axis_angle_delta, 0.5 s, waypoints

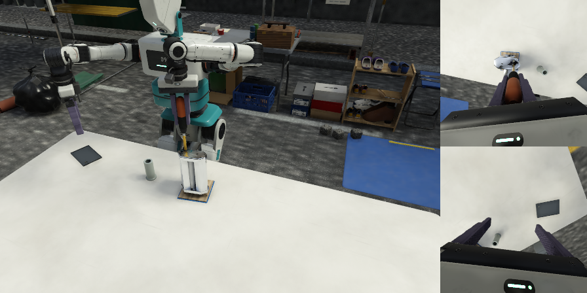R 585 -146 300, 0 0 -100, -67 -74 0, 126. L 487 263 340, 0 0 -100, 38 -93 0, 29. Base. Camera 1300 758 887, -75 -32 -58, -38 92 -2

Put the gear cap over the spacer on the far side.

right position: 0.0 0.0 0.0
left position: -0.1 0.1 -1.1; gripper: 1.9
base: 0.0 0.0 0.0
